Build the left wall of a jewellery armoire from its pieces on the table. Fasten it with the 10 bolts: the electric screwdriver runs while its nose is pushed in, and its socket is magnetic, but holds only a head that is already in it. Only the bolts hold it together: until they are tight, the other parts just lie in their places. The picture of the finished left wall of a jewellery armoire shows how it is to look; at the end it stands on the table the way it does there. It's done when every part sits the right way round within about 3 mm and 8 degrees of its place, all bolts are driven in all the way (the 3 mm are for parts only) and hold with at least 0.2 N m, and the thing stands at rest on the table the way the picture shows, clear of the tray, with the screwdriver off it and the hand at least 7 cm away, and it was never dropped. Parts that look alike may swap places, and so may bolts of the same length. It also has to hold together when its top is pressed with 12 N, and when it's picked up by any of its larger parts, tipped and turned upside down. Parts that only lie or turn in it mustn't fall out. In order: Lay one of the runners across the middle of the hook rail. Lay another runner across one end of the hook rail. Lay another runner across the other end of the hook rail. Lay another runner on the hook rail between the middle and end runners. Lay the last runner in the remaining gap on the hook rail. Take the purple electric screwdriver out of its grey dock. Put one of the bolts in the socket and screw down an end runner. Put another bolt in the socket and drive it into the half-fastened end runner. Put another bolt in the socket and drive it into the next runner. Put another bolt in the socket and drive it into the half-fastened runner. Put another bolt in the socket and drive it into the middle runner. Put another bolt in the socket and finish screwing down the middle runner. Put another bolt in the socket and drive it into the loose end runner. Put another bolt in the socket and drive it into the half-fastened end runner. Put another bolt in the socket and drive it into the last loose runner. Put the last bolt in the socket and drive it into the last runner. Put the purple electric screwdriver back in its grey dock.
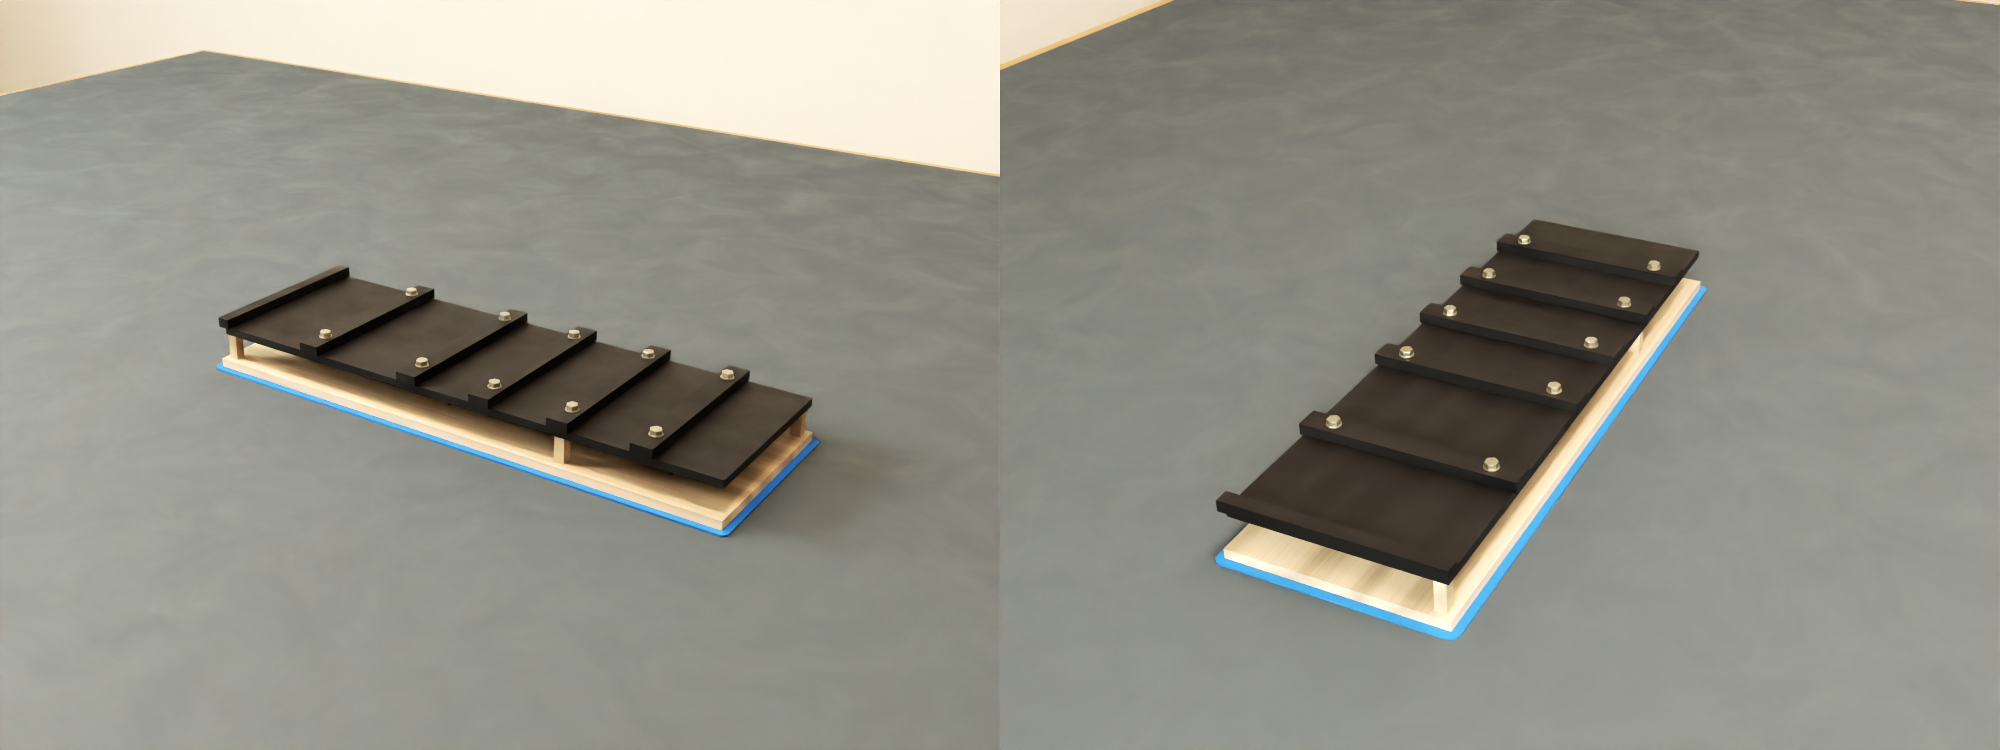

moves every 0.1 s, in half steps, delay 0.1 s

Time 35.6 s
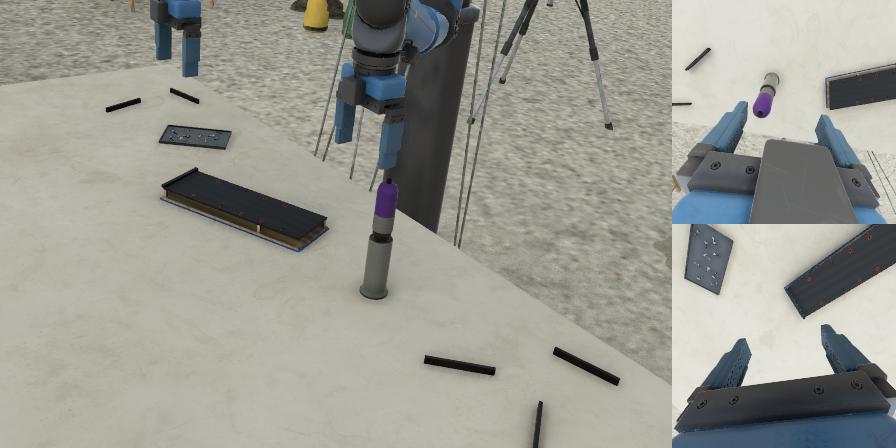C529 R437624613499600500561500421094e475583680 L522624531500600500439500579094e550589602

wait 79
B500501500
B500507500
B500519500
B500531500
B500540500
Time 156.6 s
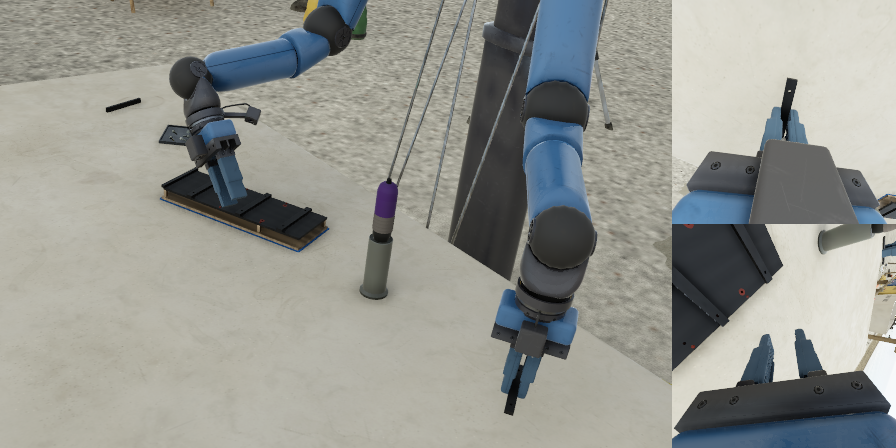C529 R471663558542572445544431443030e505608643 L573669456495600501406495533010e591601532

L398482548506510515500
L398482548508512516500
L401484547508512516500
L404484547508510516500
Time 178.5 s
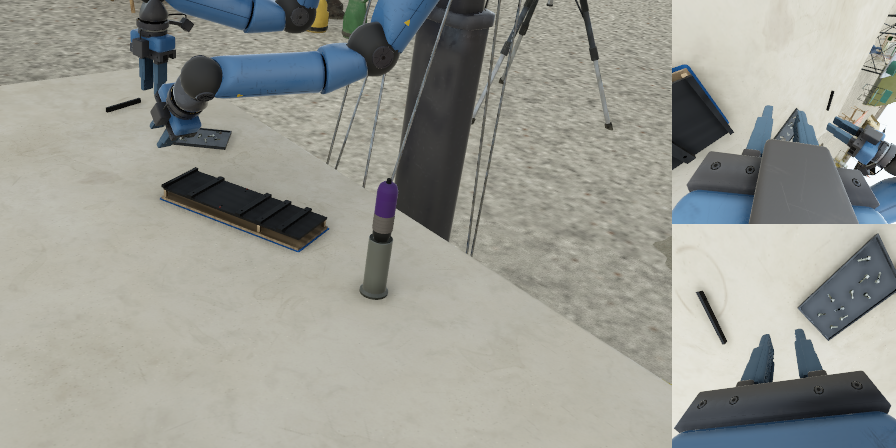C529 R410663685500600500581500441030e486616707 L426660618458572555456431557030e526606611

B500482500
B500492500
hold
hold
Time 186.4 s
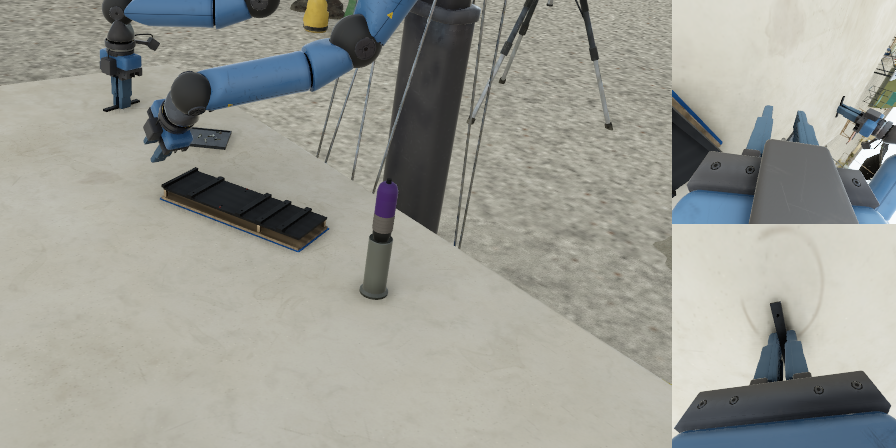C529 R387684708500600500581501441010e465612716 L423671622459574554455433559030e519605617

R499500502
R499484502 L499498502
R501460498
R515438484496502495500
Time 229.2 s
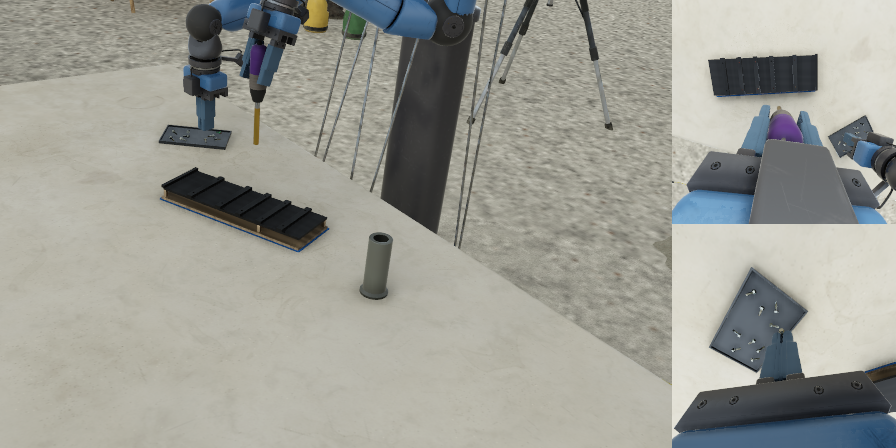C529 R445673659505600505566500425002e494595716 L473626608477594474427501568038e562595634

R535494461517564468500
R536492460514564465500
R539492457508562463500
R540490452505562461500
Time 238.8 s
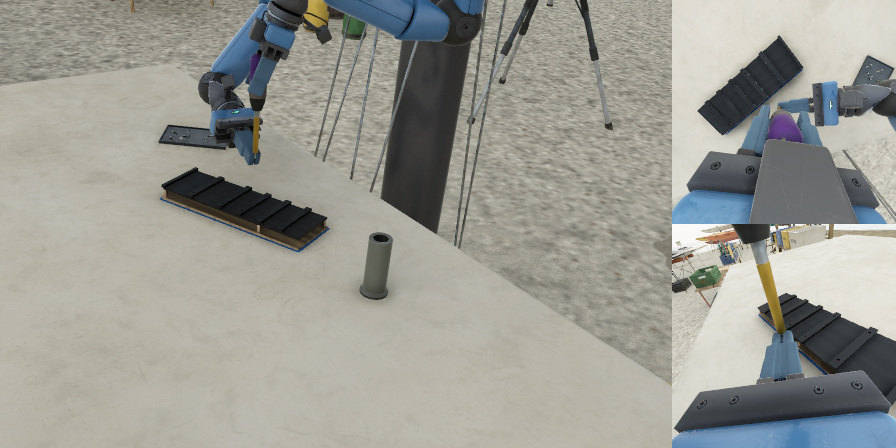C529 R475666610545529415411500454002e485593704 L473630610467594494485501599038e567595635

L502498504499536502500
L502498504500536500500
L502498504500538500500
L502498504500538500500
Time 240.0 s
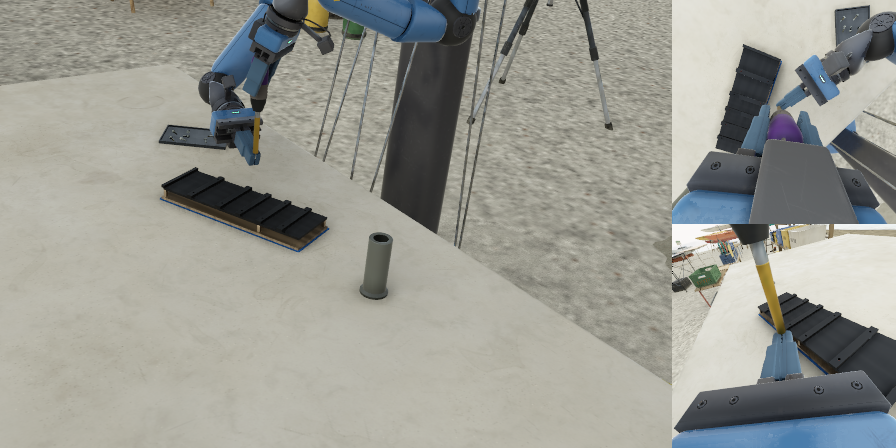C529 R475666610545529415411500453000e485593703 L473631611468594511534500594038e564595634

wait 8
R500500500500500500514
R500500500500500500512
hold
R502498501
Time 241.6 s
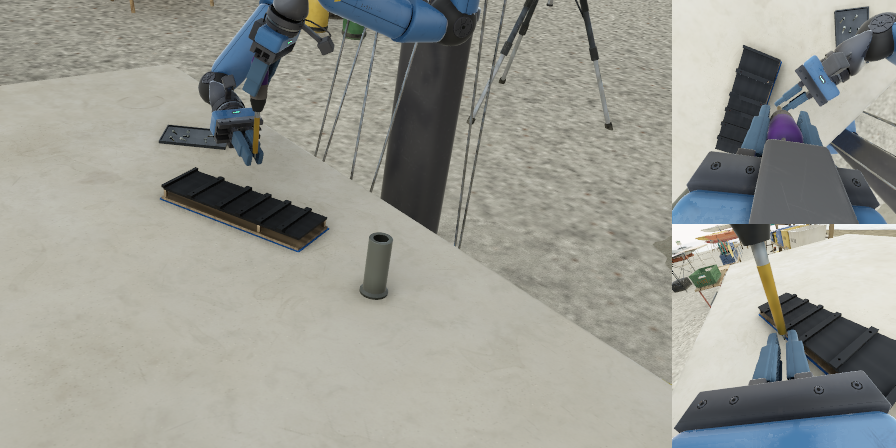C529 R475666610545529415411500453012e485593704 L473631611467594511534500594038e564595634

R479490537502498501496
R472492559513486510500
R470498575527472518500 L503498500
R469510580536462525500 L513500487500492500500
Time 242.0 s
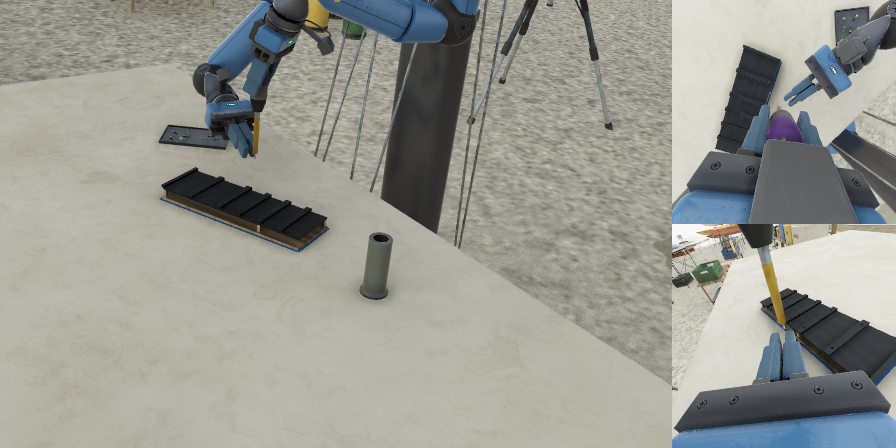C529 R471665617547534419414499450007e487594709 L473631611467594511534500594038e564595634

R470520578541456532500 L526504470500484500500
R471522576541454539500 L542508449500476500500
R468516577538454542500 L556510434500470500500
R464514579534452544500 L564510428498466499500
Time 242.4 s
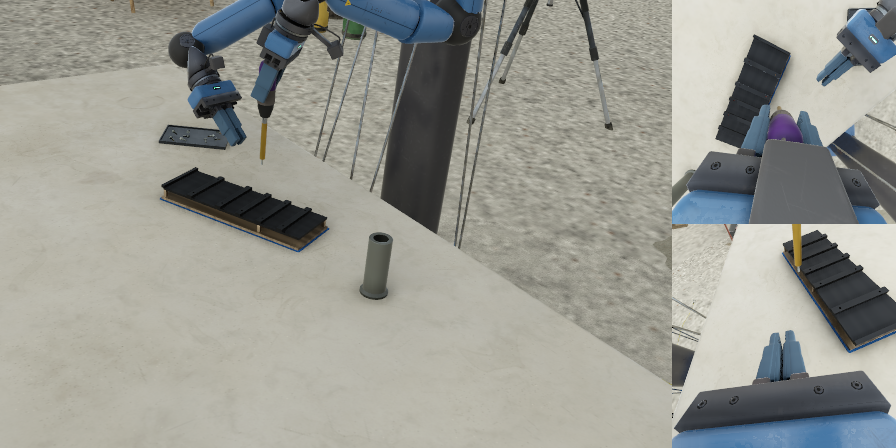C529 R464668635556565449433499426007e487594710 L479632605466594508523500597038e568595636

R460516578529452548500 L566510427498464499500
R460516575525452550500 L561514434500468500500
R459516572521452552500 L553516445500476500500
R457512568517452553500 L541516456498484499500
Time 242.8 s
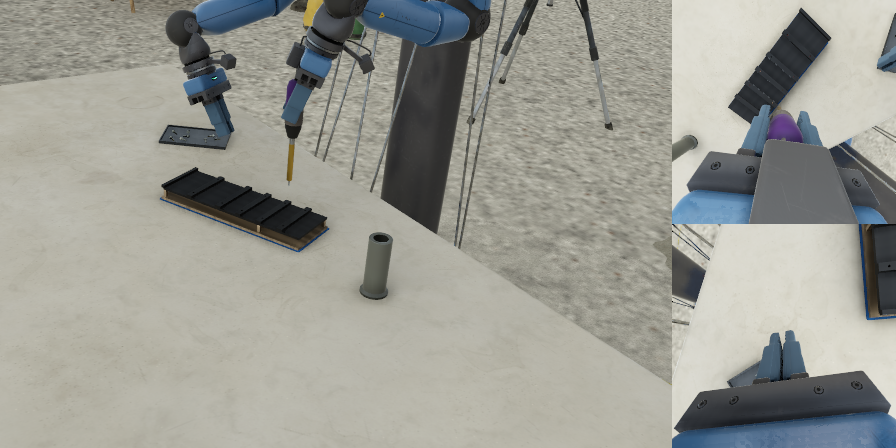C529 R456671652540590483463499407007e489594712 L492635590465594500498500600038e572594641

R456510567511454554500 L530516468
R457512563507456553500 L516510482
R460516558503458548500 L506502495
R472522539501470534500
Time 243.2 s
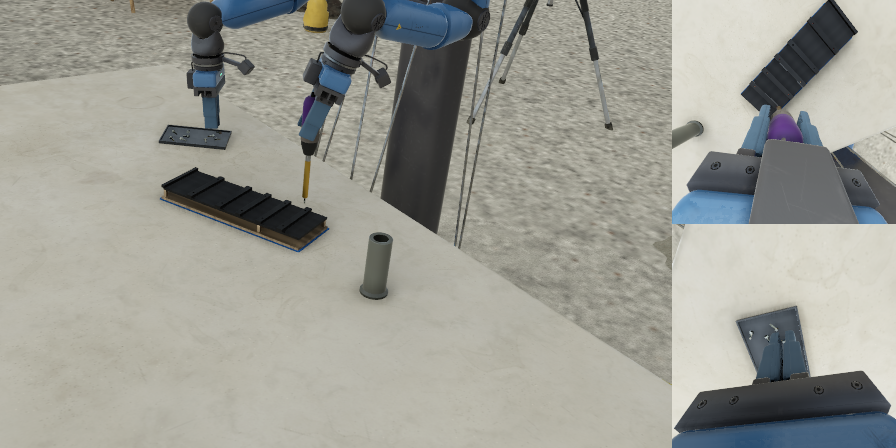C529 R446674666504600499496500400007e499595721 L499638582466594497491500600038e572594643

R485530519499484517500
R495524506
hold
hold
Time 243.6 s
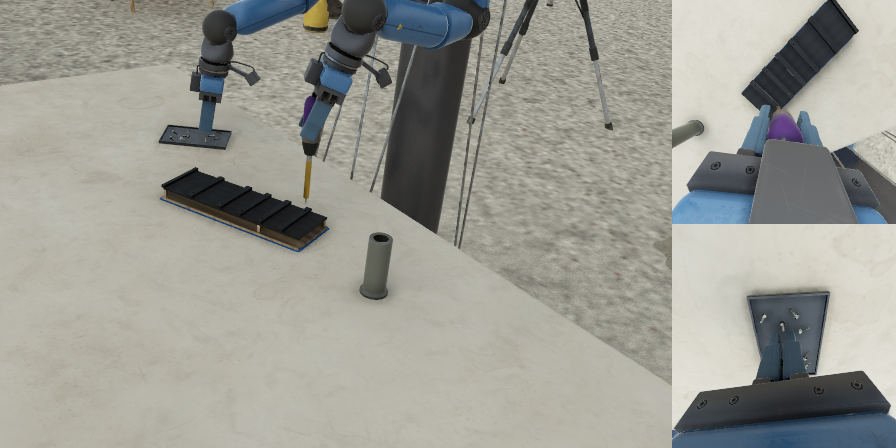C529 R442679672488599499510500401007e503594725 L499638582466594496491501600038e572594644

hold
hold
hold
hold
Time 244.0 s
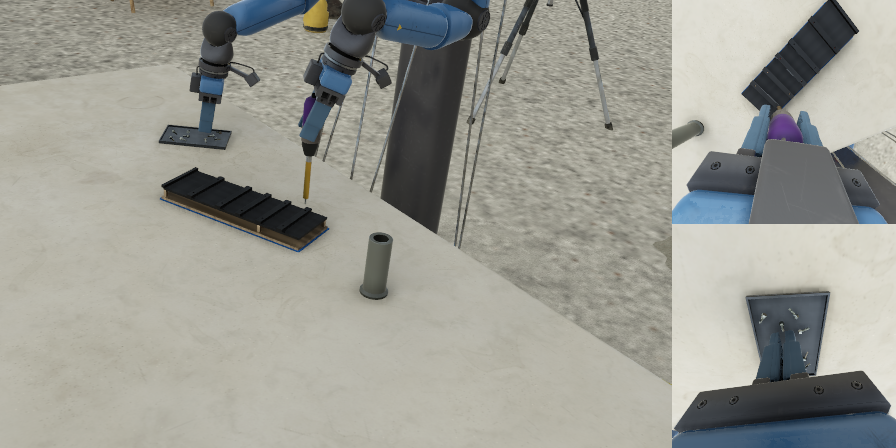C529 R442679671488599499510500401007e503594725 L499638582466594497491500600038e572594644

hold
hold
hold
hold
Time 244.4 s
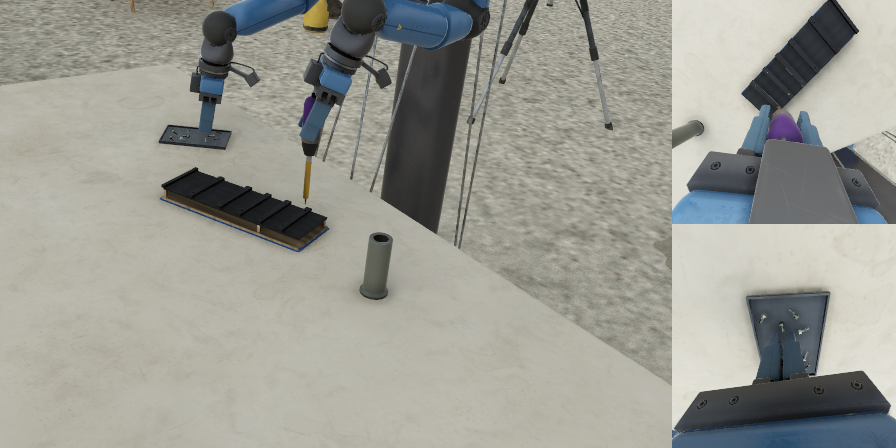C529 R442679671488599499510500401007e503594725 L499638582466594497491501600038e572594644

hold
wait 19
L500498500
L501502498
L502506494
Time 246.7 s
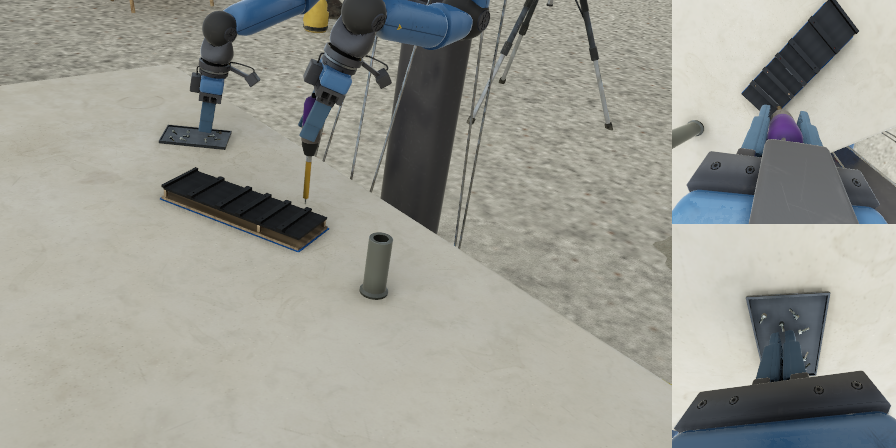C529 R442679671488599499510500401007e503594725 L499639582466594497491501600038e572594643

L502508494
L502508497
L500506500
L500504500
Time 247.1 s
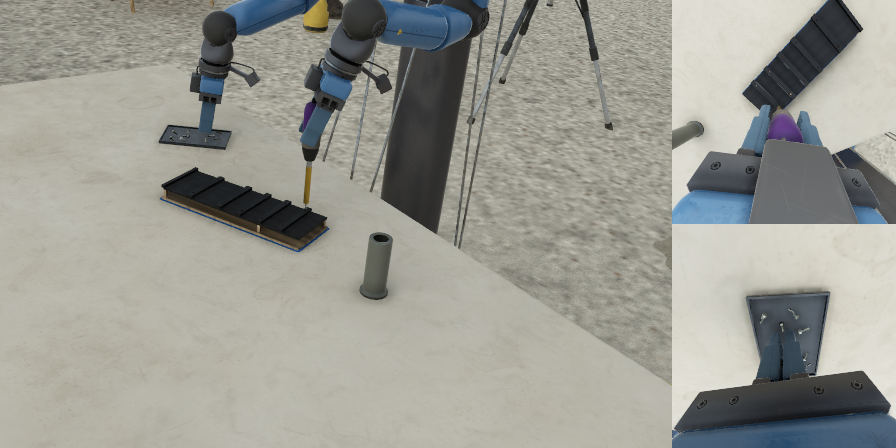C529 R442679671488599499510500401007e503594725 L500641581466594497492500600038e571594643

L500502500
L501502498
hold
L498500499
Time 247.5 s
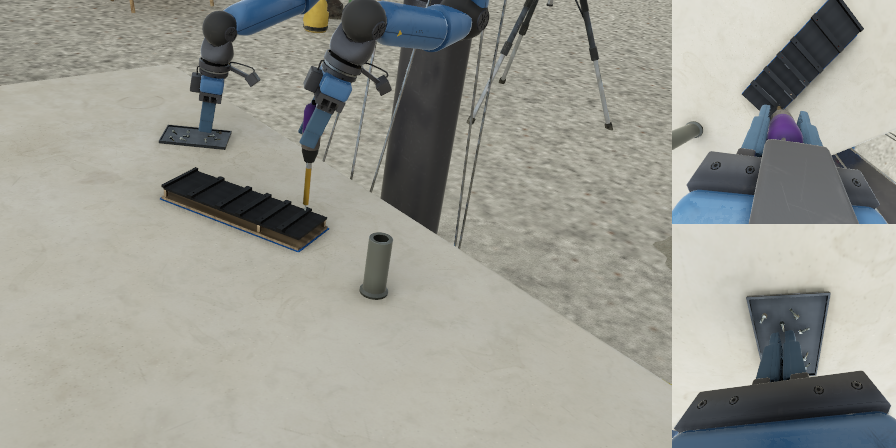C529 R442679672488599499510500401007e503594725 L500641581466594497492500600038e571594643

hold
L500500497
hold
L498500499
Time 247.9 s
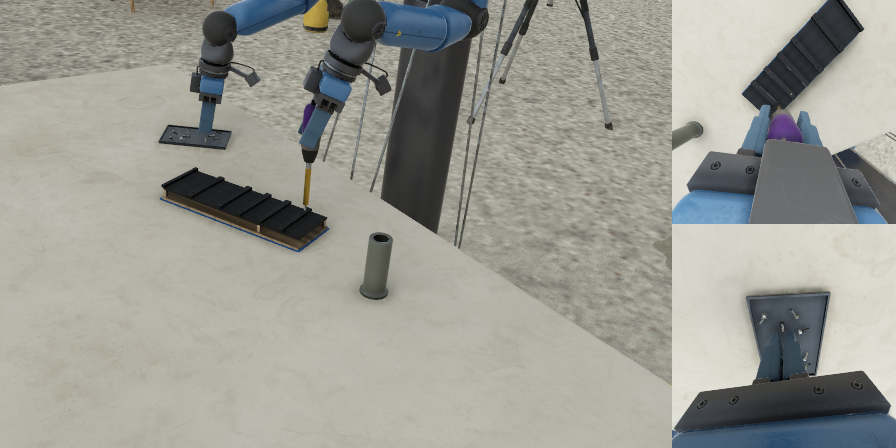C529 R442679671488599499510500401007e503594725 L499641581466594497492500600038e571594643

hold
hold
L502498501
L502500501
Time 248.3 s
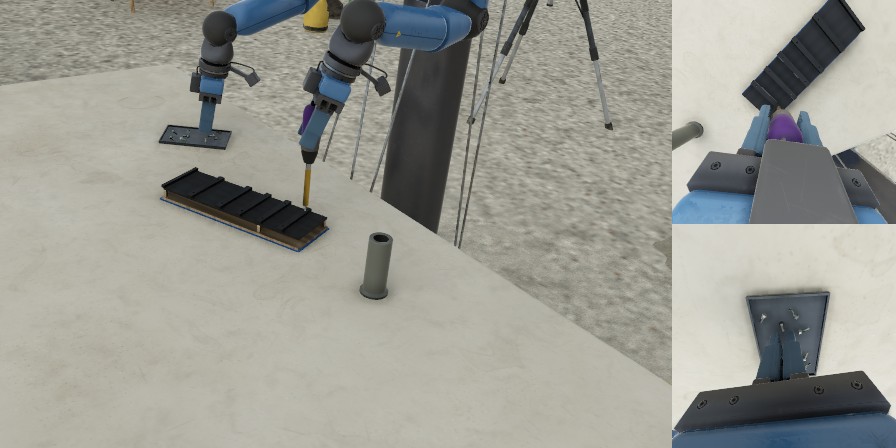C529 R442679671488599499510500401007e503595725 L499642581466594497491500600038e571594643

hold
L500500500
hold
hold
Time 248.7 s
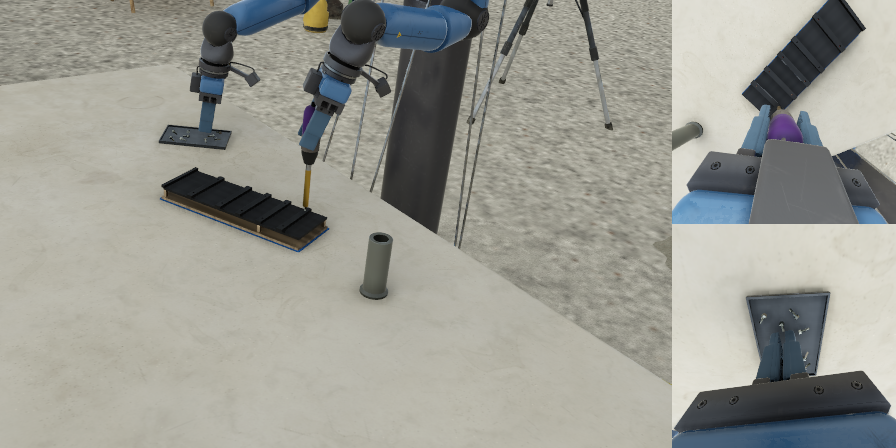C529 R442679671488599499510500401007e503594725 L499642581466594497491500600038e571594643

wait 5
L500498503
L500500503
hold
L500500500
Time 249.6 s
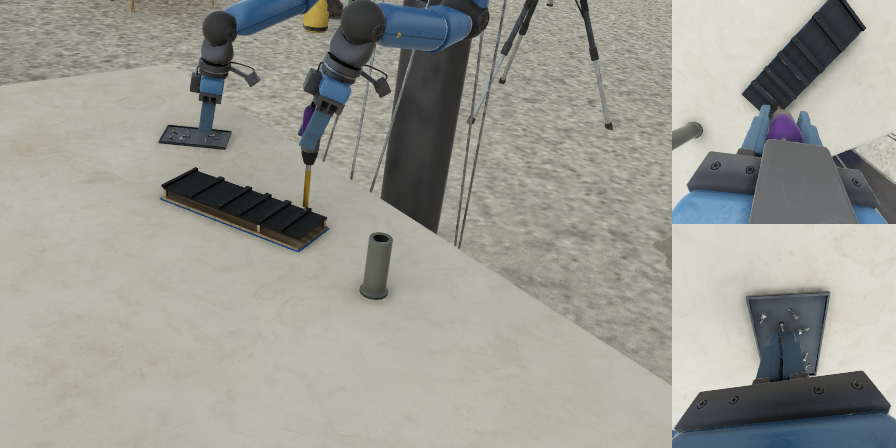C529 R442679671488599499510500401007e503594725 L499642581466594496491501600038e571594643

L500502500
hold
L500500500
hold
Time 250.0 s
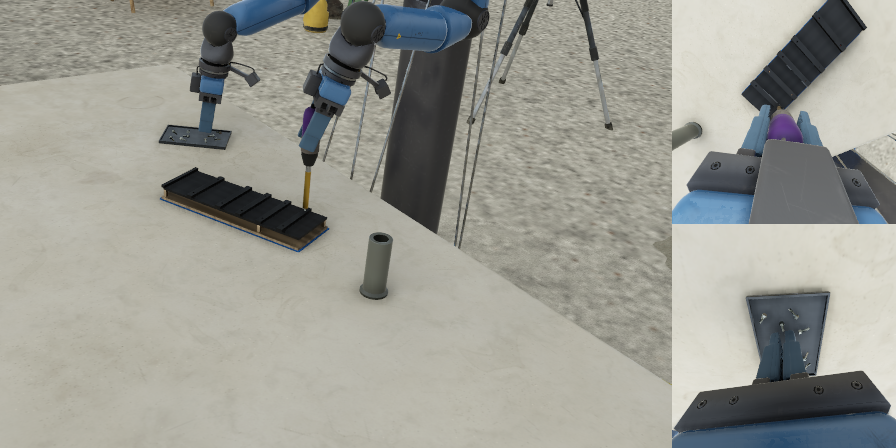C529 R442679671488599499510500401007e503594725 L499643581466594497491501600038e571594643

L499500502
hold
L502500501
hold
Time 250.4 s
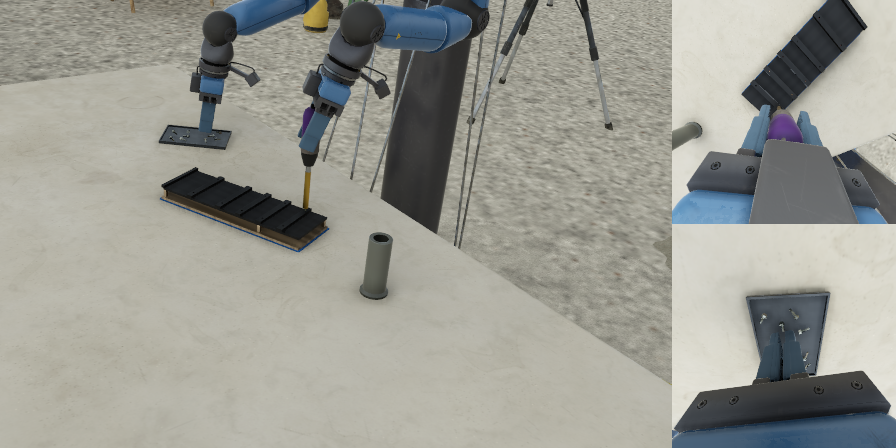C529 R442679671488599499510500401007e503594725 L499643581466594496491501600038e571594643

hold
L499500502
hold
hold
hold
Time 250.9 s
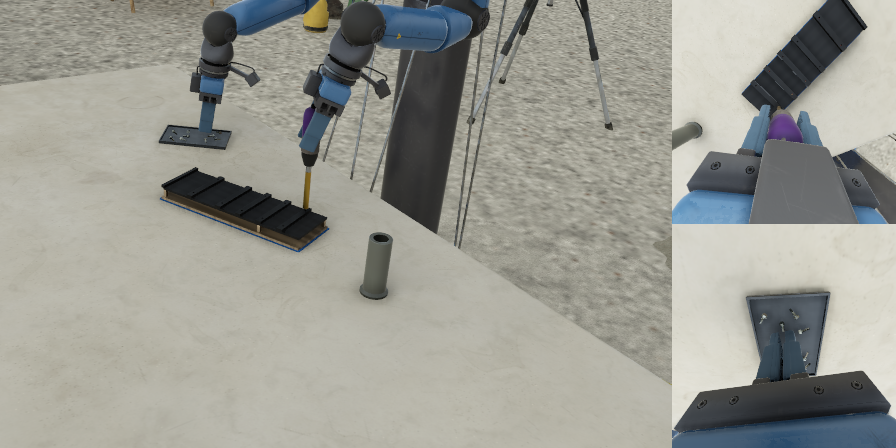C529 R442679671488599499510500401007e503594725 L499643581466594496491501600038e572594643

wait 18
R500502500 L500502500
R503508500500504500500
R503516500 L502506501
R501518498500502500500 L503508500
R501514498 L504508501
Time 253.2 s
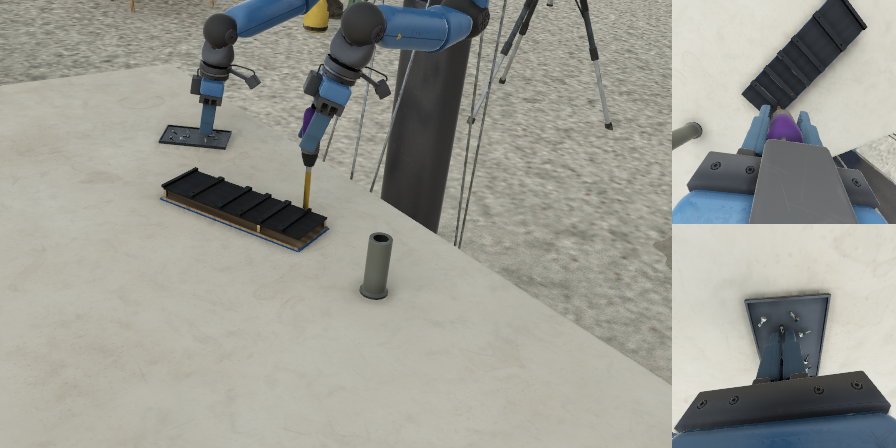C529 R443681671488599499509500400007e503595724 L500643581466594496492501600038e572594644

R500508500 L502510501
L499512502
L497512500
L498514499
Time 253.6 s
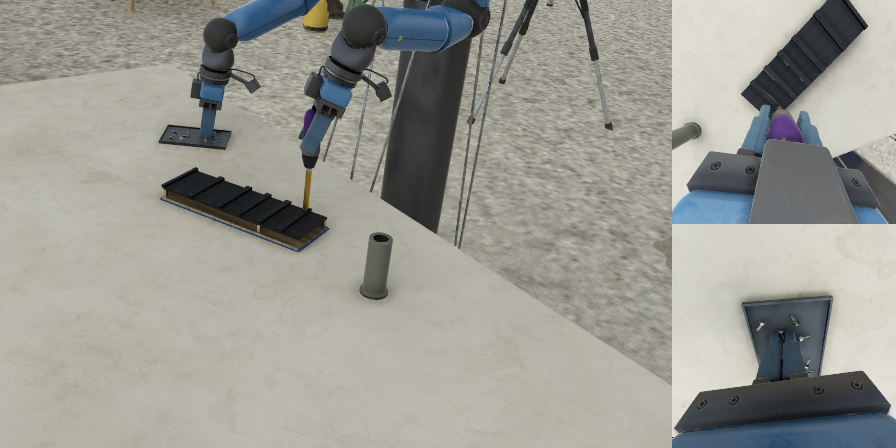C529 R443682671488599499508500400007e502595724 L500644581466594496491501600038e572594644

L500514500
L502516501
L502518501
R500502500502500501500
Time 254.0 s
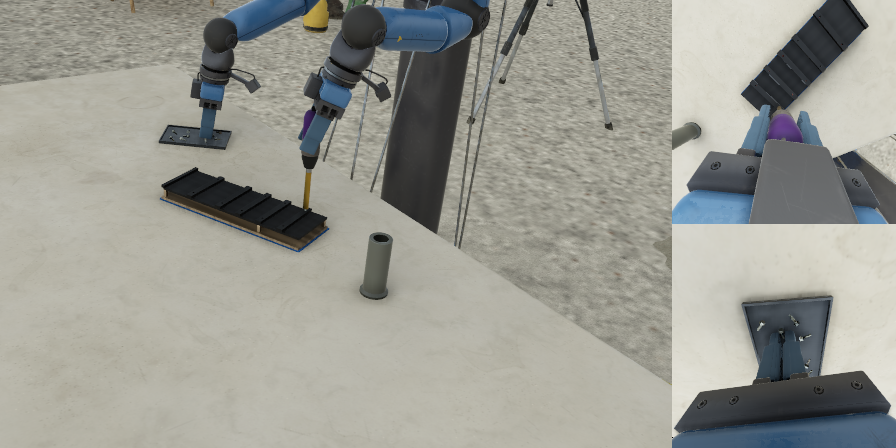C529 R443682671488599499508500400007e502595724 L500644581466594496491501600038e572594644

L499518502
hold
hold
hold
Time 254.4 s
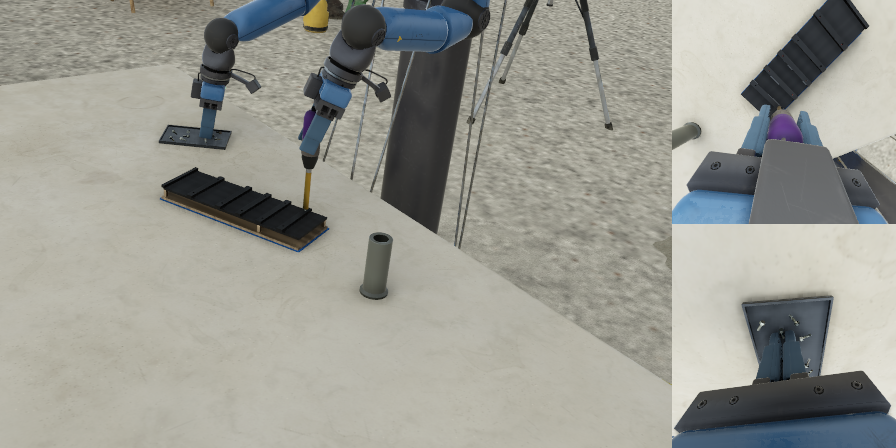C529 R443682671487599499508500400007e502595724 L500644581466594496491501600038e572594644

hold
hold
hold
hold
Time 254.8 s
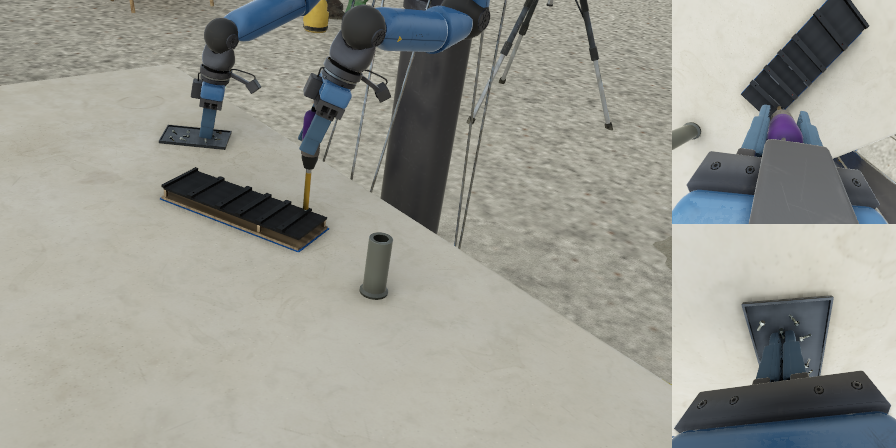C529 R443682671487599499508500400007e502595724 L500645581466594496491501600038e572594644

hold
R500502500500500500493
hold
hold
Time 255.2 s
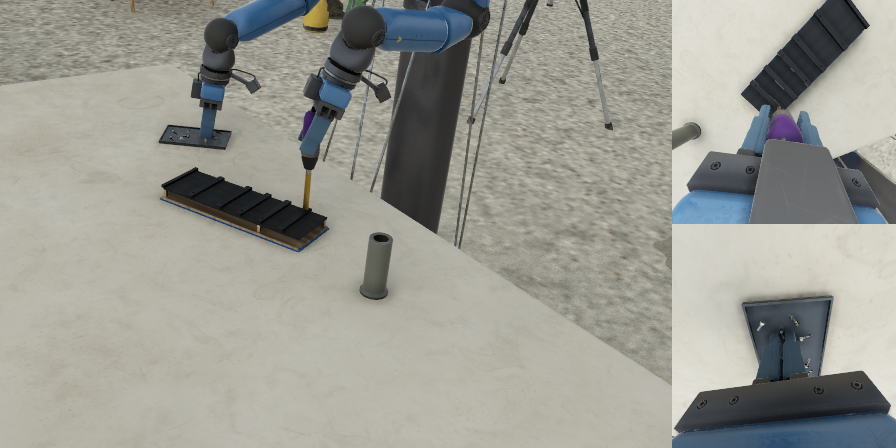C529 R443682671487599499508500400007e502595724 L500645581466594496491501600038e572594644

hold
hold
R502486497501502498500
R506464492501504496500
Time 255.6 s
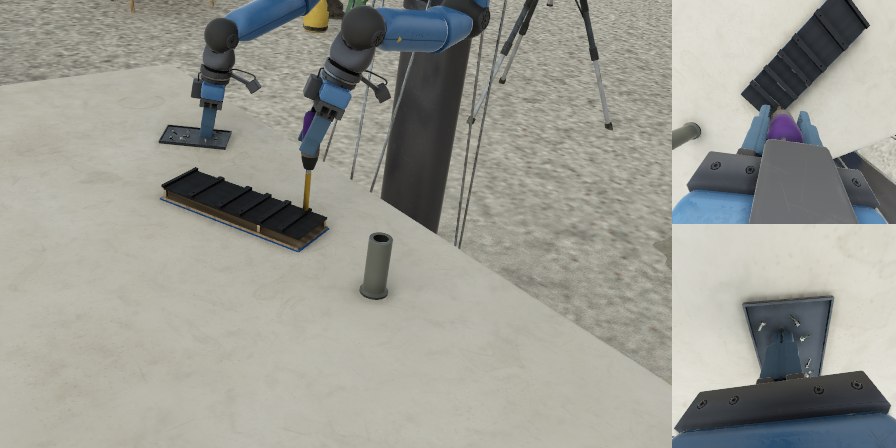C529 R443682672487599499508500400002e502595724 L500645581466594496491502600038e572594644

R517460475500516480500
R533470454501532460500
R541480438496542449500
R544486430493546444500
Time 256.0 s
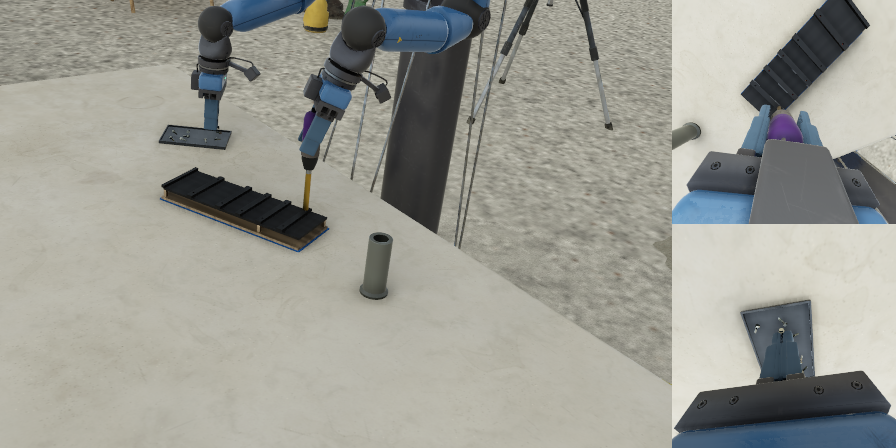C529 R447675667502600500495500400002e499595721 L500645581466594495491502600038e572594644

R544490427486546443500
R542490426482546445500
R540486425478546447500
R540480422472546451500
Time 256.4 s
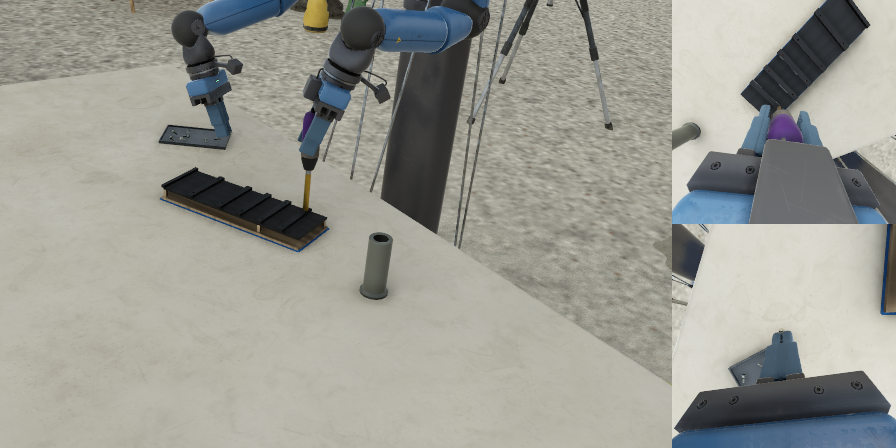C529 R457673651539590484462500408002e489594712 L500645581466594496491501600038e572594644

R540480419468548453500
R539480417464548455500
R535480416459548458500
R529480416455548463500
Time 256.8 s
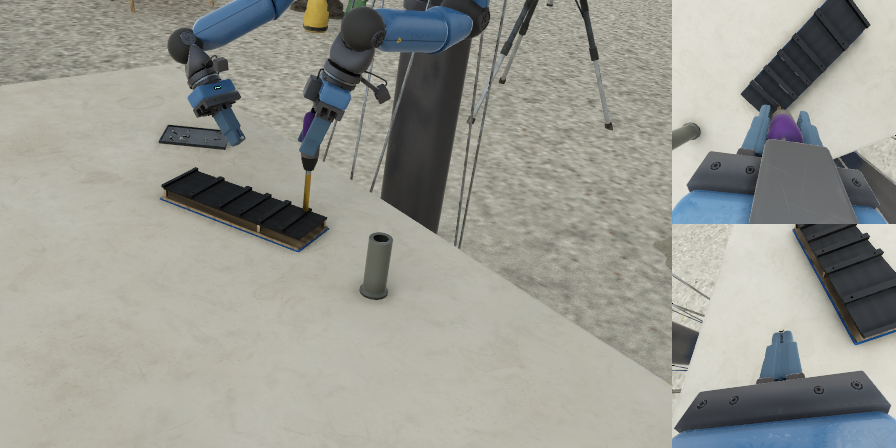C529 R466669634556565449433500426002e487594710 L500645581466594496491501600038e572594644

R527484420459542471500
R526490424469532478500
R523496434480522487500
R519502449489512494500
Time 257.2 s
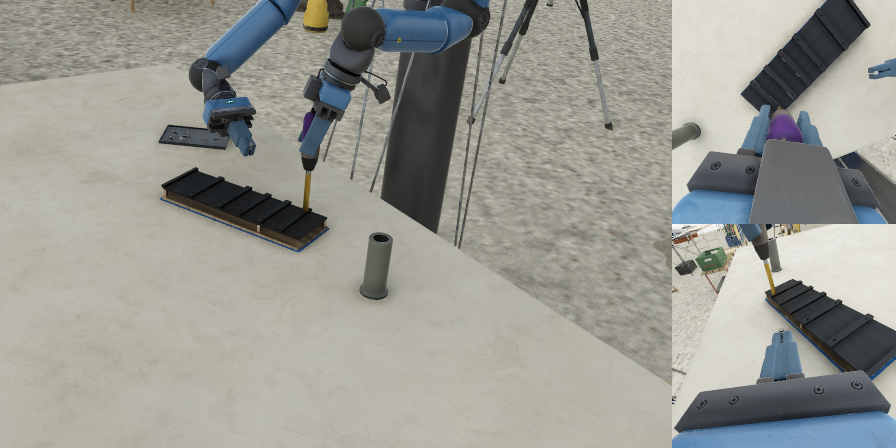C529 R473666617548534419414500449002e486594708 L500645581466594496491502600038e572594644

R510502470
R503502490
hold
hold
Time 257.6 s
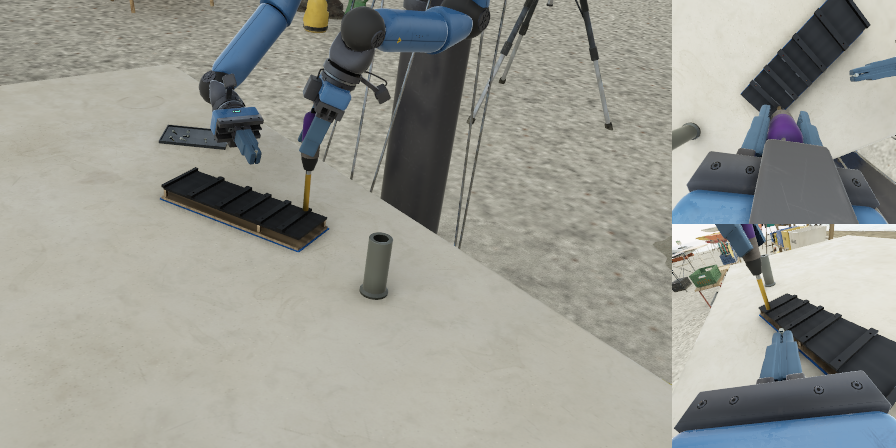C529 R476666610545529415412500453002e485593704 L500645581466594496491501600038e572594644

hold
R500500497
L500512500
L499514502
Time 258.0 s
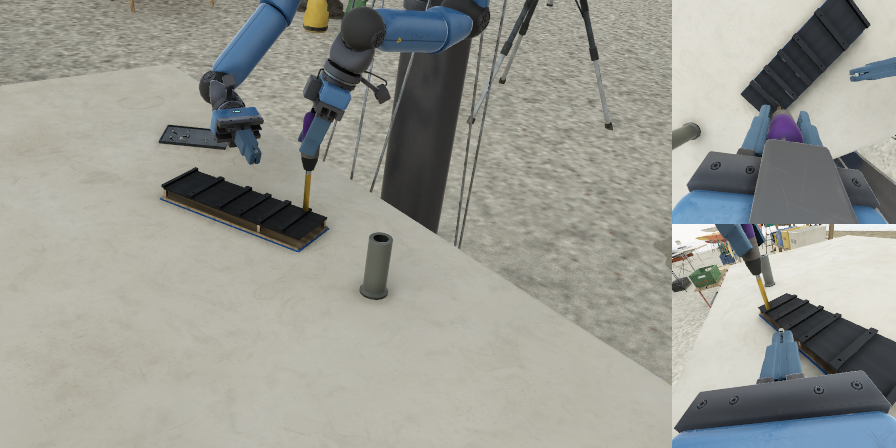C529 R476666610544529415411500453002e485593704 L500645581466594496491501600038e572594644

L499516502
hold
hold
L499504502
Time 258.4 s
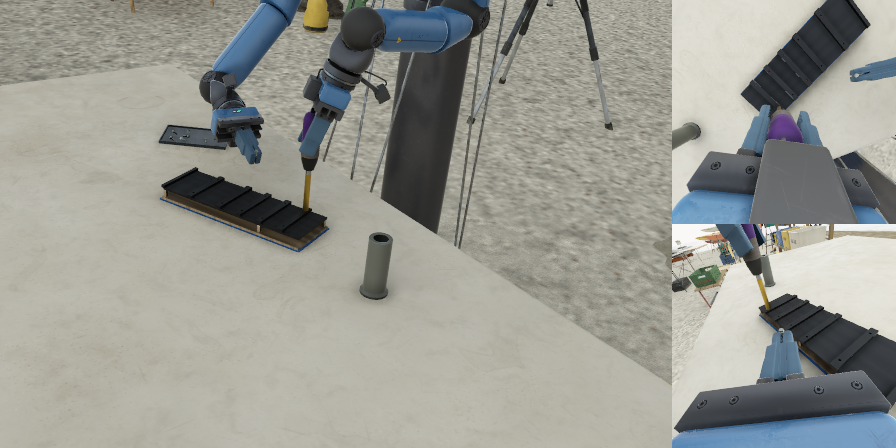C529 R476666610544529415411499453002e485593704 L500645581466594496491502600038e572594643

L498470503
L498448503
L499462502
L500484503
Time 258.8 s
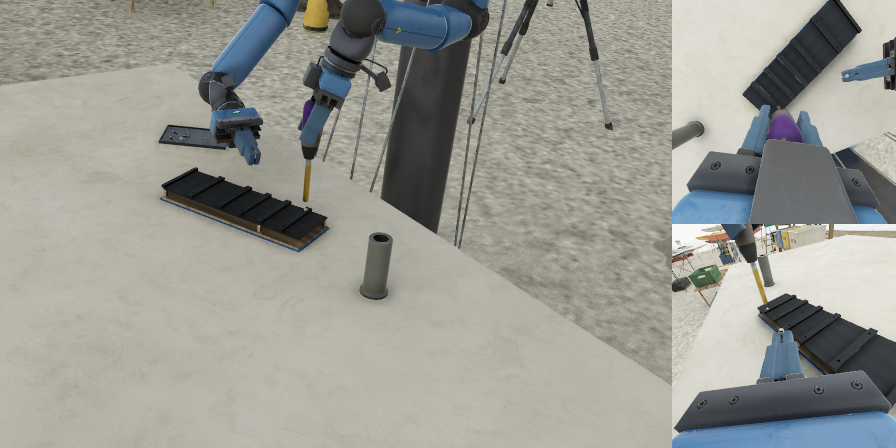C529 R475666610544529415411500453002e485593704 L499639581466594497491501600038e571594643

hold
L500498500
hold
hold
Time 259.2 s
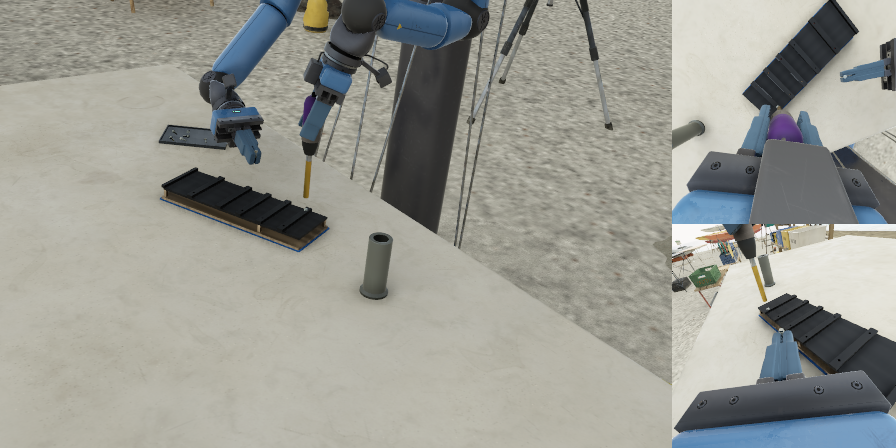C529 R476666610544529415411500453002e485593704 L499638582466594497491500600038e571594643

hold
hold
L499496504500498500500
L486488515500490500500
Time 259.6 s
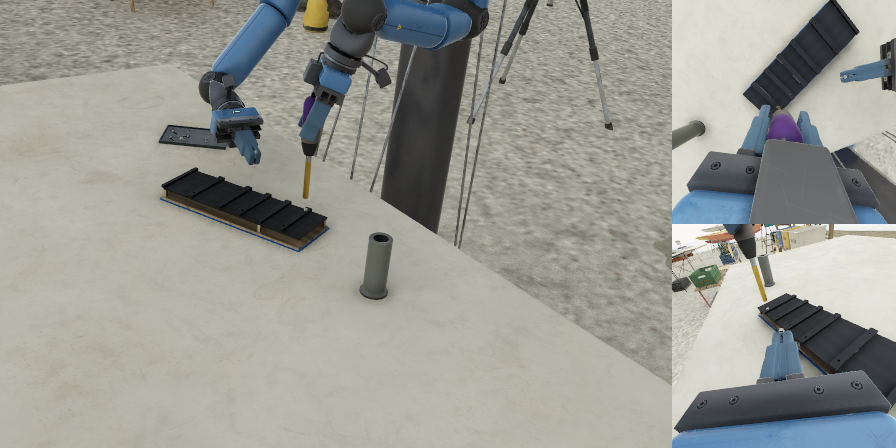C529 R475666610544529415411500453002e485593704 L499638582466594497491500600038e571594643

L470480530500482500500
L452468546500474500500
L438460561500468500500
L435456568502466501500
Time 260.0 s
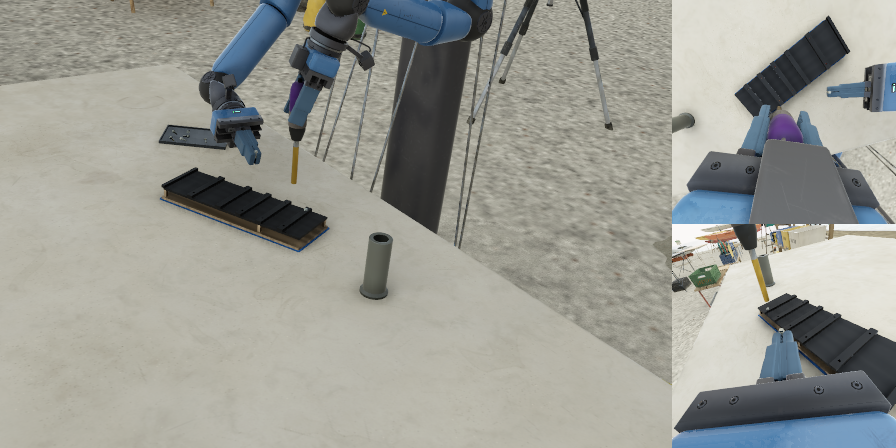C529 R476666610544529415411500453002e485593704 L491633589467594491475501597038e573594642

L436460569500466503500
L445472561502476501500
L452486552502486501500
L460496542
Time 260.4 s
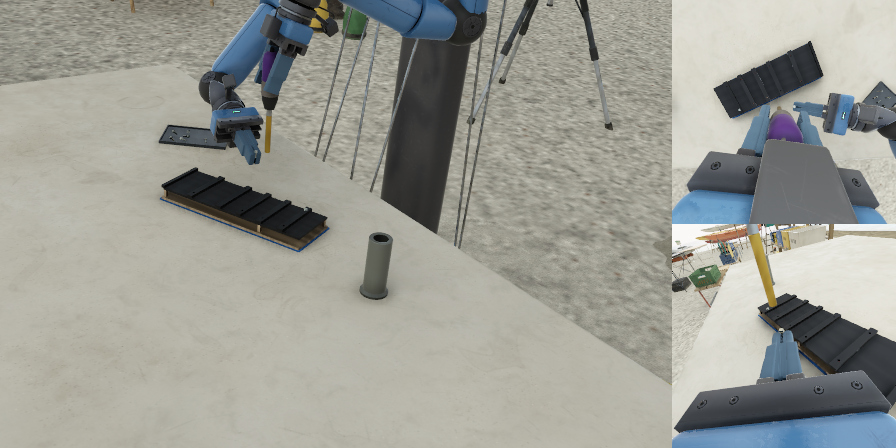C529 R475666610544529415411500453002e485593704 L478626603469594484455501590038e570595636

L469502534
L483502519
hold
hold
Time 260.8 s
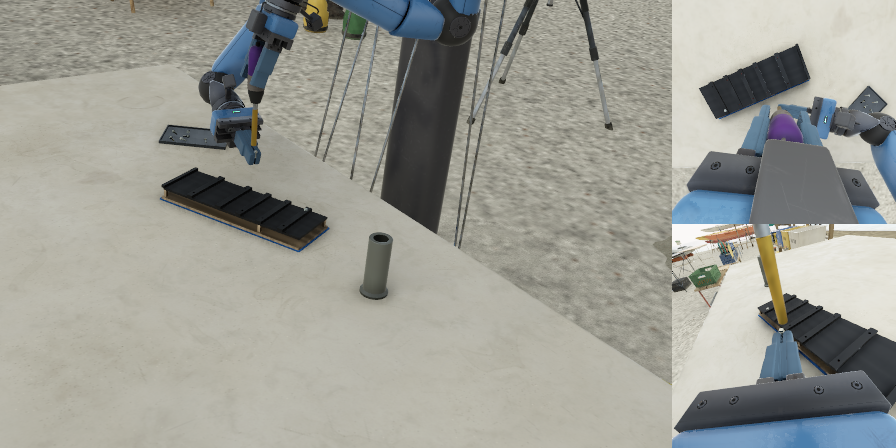C529 R475666610544529415411500453002e485593704 L472626609469594484454501589038e565595634

hold
hold
hold
hold
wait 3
